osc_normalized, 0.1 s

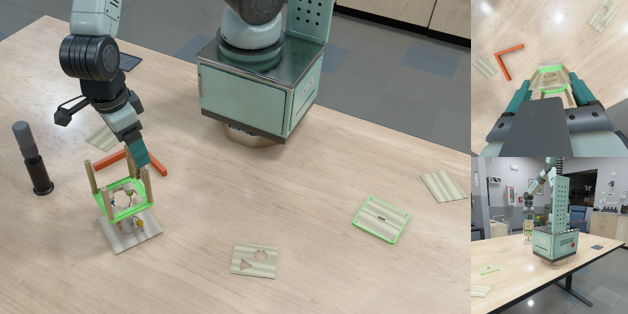R 420 -70 226, -17 10 -98, 47 88 1, 77. Camera 950 440 893, -63 -34 -70, -48 88 1

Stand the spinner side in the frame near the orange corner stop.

[-0.001, -0.005, -0.026, 0.000, 0.000, 0.000, -0.43]
